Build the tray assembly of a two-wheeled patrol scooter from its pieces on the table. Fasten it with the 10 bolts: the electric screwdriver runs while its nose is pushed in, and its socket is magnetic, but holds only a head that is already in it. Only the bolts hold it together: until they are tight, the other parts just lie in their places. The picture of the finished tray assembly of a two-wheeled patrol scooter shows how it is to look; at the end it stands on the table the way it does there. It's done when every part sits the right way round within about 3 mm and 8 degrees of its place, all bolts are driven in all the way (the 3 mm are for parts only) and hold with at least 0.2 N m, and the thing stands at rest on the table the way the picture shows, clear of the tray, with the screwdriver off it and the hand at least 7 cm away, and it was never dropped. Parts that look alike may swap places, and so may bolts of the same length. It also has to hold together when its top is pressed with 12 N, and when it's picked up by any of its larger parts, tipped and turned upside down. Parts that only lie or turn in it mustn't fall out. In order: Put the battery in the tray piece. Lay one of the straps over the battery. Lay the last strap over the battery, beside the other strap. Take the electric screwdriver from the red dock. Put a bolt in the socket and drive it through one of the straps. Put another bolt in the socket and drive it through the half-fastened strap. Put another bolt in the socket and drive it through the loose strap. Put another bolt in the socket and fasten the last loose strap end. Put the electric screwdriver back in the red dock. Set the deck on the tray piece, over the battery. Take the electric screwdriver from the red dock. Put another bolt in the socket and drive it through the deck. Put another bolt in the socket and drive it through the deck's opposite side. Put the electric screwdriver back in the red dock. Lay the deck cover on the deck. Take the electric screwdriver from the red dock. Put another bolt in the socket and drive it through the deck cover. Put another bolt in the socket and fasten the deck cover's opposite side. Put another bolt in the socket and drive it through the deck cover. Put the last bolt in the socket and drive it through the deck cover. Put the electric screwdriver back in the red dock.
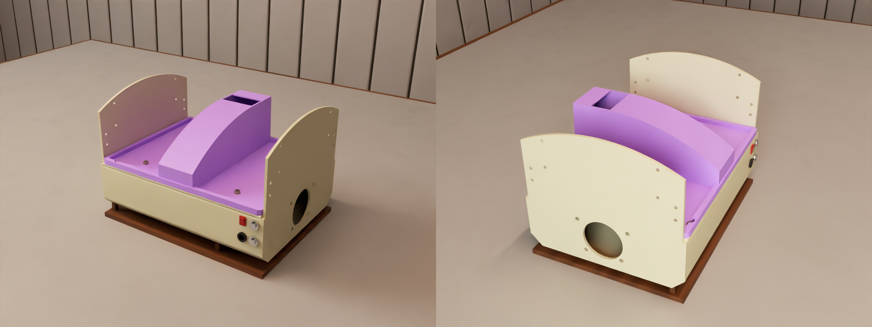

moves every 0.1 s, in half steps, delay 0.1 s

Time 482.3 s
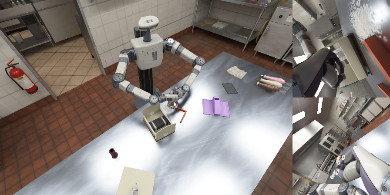C549 R551695439567493574574498433000t517532622i522543623m505541622r490539575l479537573e432685461 L538744430488521403599502488000t517461606i519449608m506457571r490459563l479460557e612710538

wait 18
Rt501503500
hold
hold
Rt501504499
R497498501500498500500
R497498501500496500500
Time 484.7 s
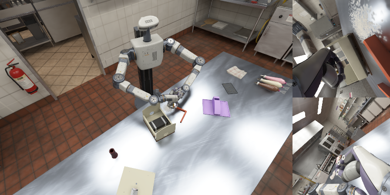C549 R551696439567493574574498433000t517531623i522543623m505541622r490539574l479537573e432686461 L538744430488521403599502488000t517461606i519449608m506457571r490459563l479460557e612710538

R496500503499494502500
R498500504499496502500
R498500504
hold
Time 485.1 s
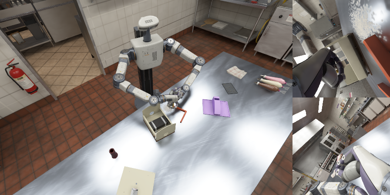C549 R551696440565493576576498435000t517531622i522543623m505541622r490539575l479537573e433685461 L538744430488521403599502488000t517461606i519449608m506457571r490459563l479460557e612710538

R500500500
hold
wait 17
R499500502t501504499
R499502502
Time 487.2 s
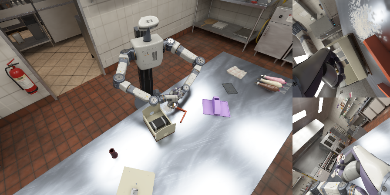C549 R551696440565493576576498435000t517531622i522543623m505541622r490539575l479537573e433686461 L538744430488521403599502488000t517461606i519449608m506457571r490459563l479460557e612710538

R497502501
hold
R499500502
R502502501
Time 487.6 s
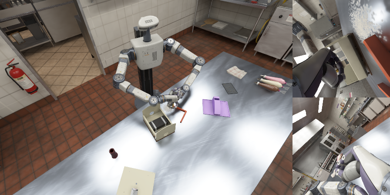C549 R550697440565493576576498435000t518532622i522543623m505541622r490539575l479537573e432686461 L538744430488521403599502488000t517461606i519449608m506457571r490459563l479460557e612710538

hold
R501500498
R500500500
hold
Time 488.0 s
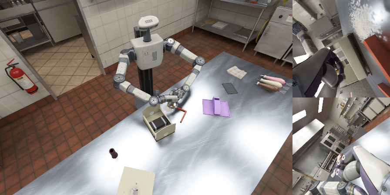C549 R551697440565493576576498435000t518532622i522543623m505541622r490539575l479537573e433686461 L538744430488521403599502488000t517461606i519449608m506457571r490459563l479460557e612710538

hold
R500500500
Ri499498499
hold
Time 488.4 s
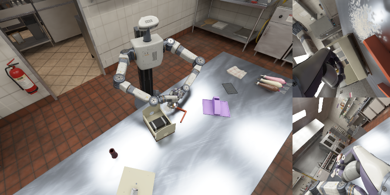C549 R551697440565493576576498435000t518532622i522543623m505541622r490539575l479537573e433686461 L538744430488521403599502488000t517461606i519449608m506457571r490459563l479460557e612710538

hold
R499500502
hold
hold
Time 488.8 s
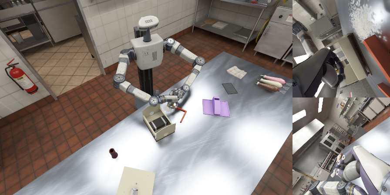C549 R551698440565493576576498435000t518532622i522543623m505541622r490539575l479537573e433686461 L538744430488521403599502488000t518461606i519449608m506457571r490459563l479460557e612710538

R500498500
hold
hold
hold
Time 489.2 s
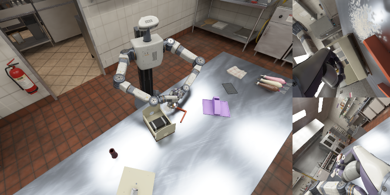C549 R551698440565493576576498435000t518532622i522543623m505541622r490539575l479537573e433686461 L538744430488521403599502488000t518461606i519449608m506457571r490459563l479460557e612710538

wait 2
R501498503
R501496503
R499494502
R500492500
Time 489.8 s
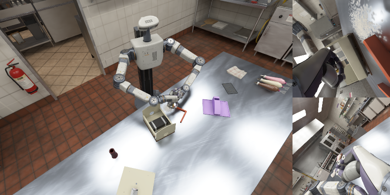C549 R551697440565493576576498435000t518532622i522543623m505541622r490539575l479537573e433686461 L538744430488521403599502488000t518461606i519449608m506457571r490459563l479460557e612710538

R500492500
R500492500
R497492501
R498490499
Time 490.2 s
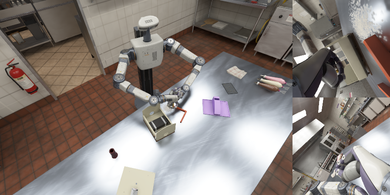C549 R551696440565493576576498435000t518532622i522543623m505541622r490539575l479537573e433686461 L538744430488521403599502488000t518461606i519449608m506457571r490459563l479460557e612710538

R498490499t500503499
R500492500
R500494500
hold
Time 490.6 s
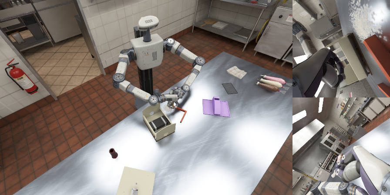C549 R550694440565493576576498435000t517532622i522543623m505541622r490539575l479537573e432685461 L538744430488521403599502488000t518461606i519449608m506457571r490459563l479460557e612710538

hold
hold
hold
hold
hold
hold
hold
hold
Rt500503500
hold
hold
Rt501504499
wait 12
Rt500503500
hold
Lt500499500
hold
Rt501504499
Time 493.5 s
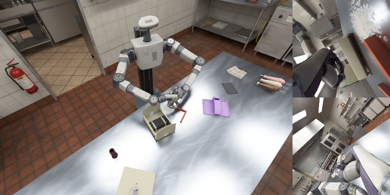C549 R550694440565493576576498435000t517531623i522543623m505541622r490539574l479537573e432684461 L538744430488521403599502488000t518461606i519449608m506457571r490459563l479460557e612710538

hold
hold
hold
hold
hold
hold
hold
hold
hold
hold
hold
hold
hold
hold
hold
hold
hold
hold
hold
hold
hold
hold
hold
hold
hold
hold
hold
hold
hold
hold
hold
Rt500504499
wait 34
Rt501503499
hold
R500494500
R500490500
R500484500
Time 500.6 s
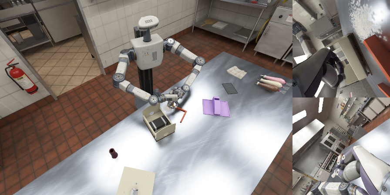C549 R550694440565493576576498435000t517532622i522543623m505541622r490539575l479537573e432684461 L538744430488521403599502488000t518461606i519448608m506457571r490459563l479460557e612710538

R500476500
R500460500
R500446500
R500432500
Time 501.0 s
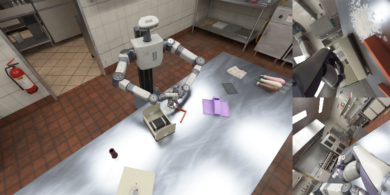C549 R550689439565493576576498435000t517532622i522543623m505541622r490539575l479537573e432681461 L538744430488521403599502488000t518461606i519448608m506457571r490459563l479460557e612710538

R499426502
R499416502
R499416502e503436508
R502426501
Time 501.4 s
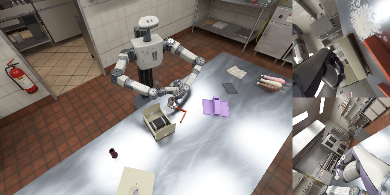C549 R550673440565493576576498435000t517532622i522543623m505541622r490539575l479537573e431672462 L538744430488521403599502488000t518461606i519448608m506457571r490459563l479460557e612710538

R502442501e509452509
R501460498e507462508
R498474499
R498488499e503486504
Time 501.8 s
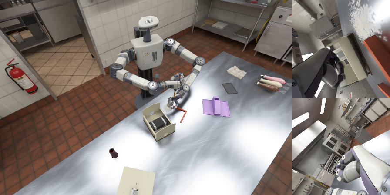C549 R551660439565493576576498435000t517532622i522543623m505541622r490539575l479537573e433661463 L538744430488521403599502488000t518461606i519448608m506457571r490459563l479460557e613710538

R500496500
hold
hold
hold
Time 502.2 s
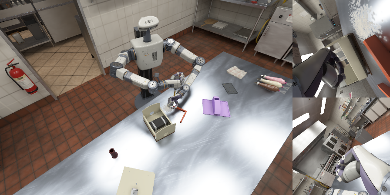C549 R551659439565493576576498435000t517532622i522543623m505541622r490539575l479537573e433660464 L538744430488521403599502488000t518461606i519448608m506457571r490459563l479460557e613710538

hold
R498498499
R491498491496506500500
R480498477490518498500
R467498462484528497500
R452498451480538500500
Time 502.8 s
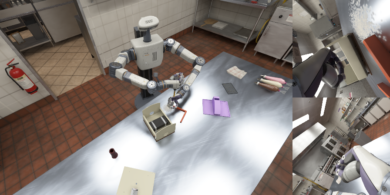C549 R549659437569494572572495431000t517532622i522543623m505541622r490539575l479537573e430660464 L538744430488521403599502488000t518461606i519448608m506457571r490459563l479460557e613710538

R437496442475546501500
R421496438471552504500
R407498439471554506500
R402498445472554509500
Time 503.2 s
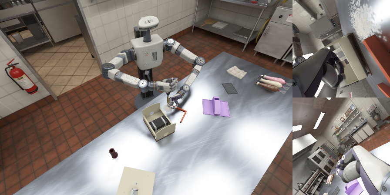C549 R534659421591506541541479411000t517532622i522543623m505541622r490539575l479537573e409665468 L538744430488521403599502488000t518461606i519448608m506457571r490459563l479460557e613710538

R401500451473550510500
R409502464477544511500
R426502474484536510500
R448500484489524508500e466526517
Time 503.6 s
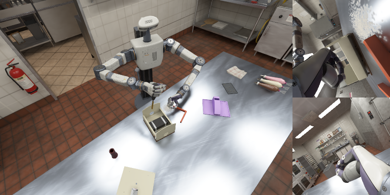C549 R516660411598516508513466407000t517532622i522543623m505541622r490539574l479537573e397671473 L538744430488521403599501488000t518461606i519448608m506457571r490459563l479460557e613710538

R470498493493514506500i499497499
R489500499t500503500
hold
hold
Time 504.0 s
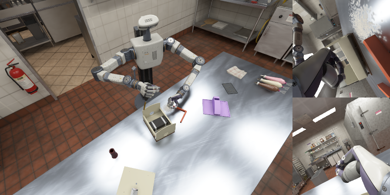C549 R508660408598520494503461408000t517532622i522543623m505541622r490539574l479537573e392676476 L538744430488521403599501488000t518461606i519448608m506457571r490459563l479460557e612710538

hold
Rt501504499
hold
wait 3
R500498500501500503500
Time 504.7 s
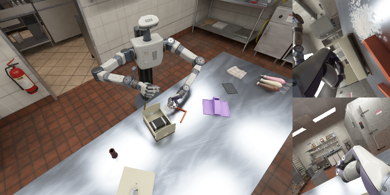C549 R508660408598520495503461408000t517532622i522543623m505541622r490539574l479537573e392676476 L538744430488521403599501488000t518461606i519448608m506457571r490459563l479460557e612710538

hold
R501498503
R501500503
hold
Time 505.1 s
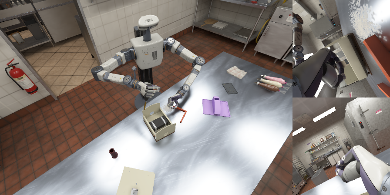C549 R508660408598520495503462408000t517532622i522543623m505541622r490539574l479537573e392675476 L538744430488521403599501488000t518461606i519448608m506457571r490459563l479460557e612710538

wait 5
L505496498502496501500
L511490494506490501500
L520482490514480502500
Ri499496498 L527480486522474501500
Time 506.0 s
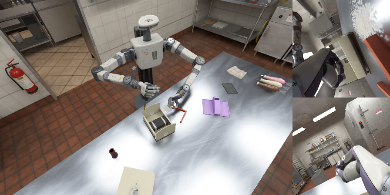C549 R508660408598520495503462408000t517532622i522543623m505541622r490539574l479537573e392675476 L540743429491523403600502492000t518461606i519448608m506457571r490459563l479460557e612709538

L533484487530468501500
L536490490538466500500
L529502505544470501500
Ri499497499 L520514518549474499500
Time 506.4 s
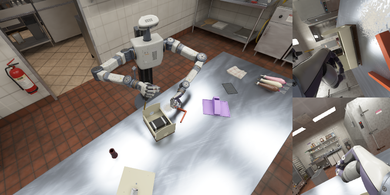C549 R508660408598520495503462408000t517532622i522543623m505541622r490539574l479537573e392675476 L547740427512543411599502514000t518461606i519449608m506457571r490459563l479460557e614696534

L506526534552484498500
L497530543551492500500
L498522537538496500500
L497510525522500499500
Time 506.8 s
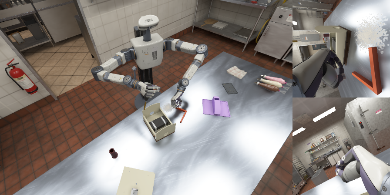C549 R508660408598520495503462408000t517532622i522543623m505541622r490539574l479537573e392675476 L549747434523572434596494526000t518461606i519449608m506457571r490459563l479460557e607668526

L492508523517502501500
L494504517513500501500e459450483
L496506514512500499500e507510503
L495508520515504501500e542552518
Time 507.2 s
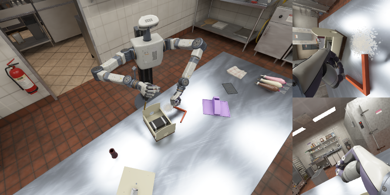C549 R508660408598520495503462408000t517532622i522543623m505541622r490539574l479537573e392675476 L549749439523580445596491526000t518461606i519449608m506457571r490459563l479460557e598654521

L494510526517506501500e540552519
L490510535521508503500
Rt501503500 L477520558533514505500
L469522576543520507500
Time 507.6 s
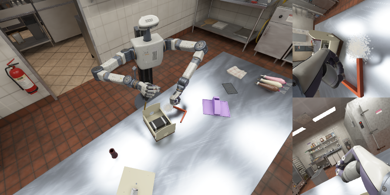C549 R508660408598520495503462408000t517532622i522543623m505541622r490539574l479537573e392675476 L547752446520588457597488519000t518461606i519449608m506457571r490459563l479460557e606667525

L465518583546526511500
L469514580543530511500e505542498
L474518574537530511500
L476524564531526510500t500499499
